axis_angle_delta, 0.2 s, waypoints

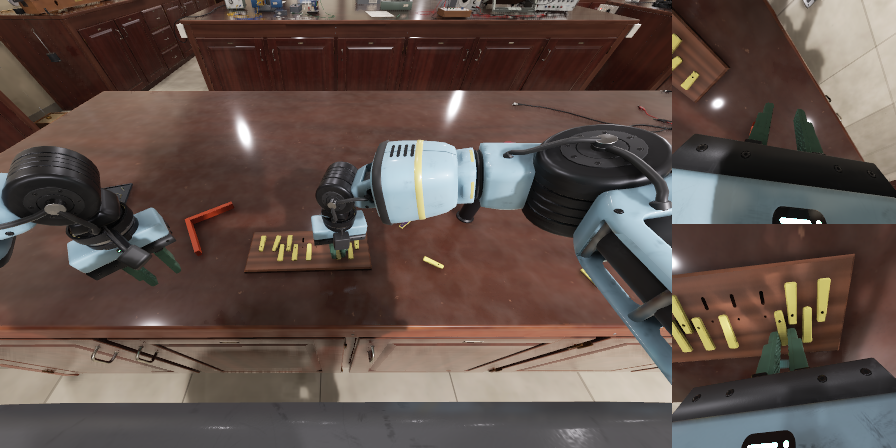R 514 -6 27, 0 0 -100, 16 -99 0, 12. L 410 321 122, 0 0 -100, -64 77 0, 30. Base. Head 0 50. Camera 205 0 505, 64 0 -77, 0 -100 0

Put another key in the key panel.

right position: 0.0 0.1 -0.2; rotation: 0.30 -0.64 -0.70 0.1; gripper: 0.9
base: 0.0 0.0 0.0
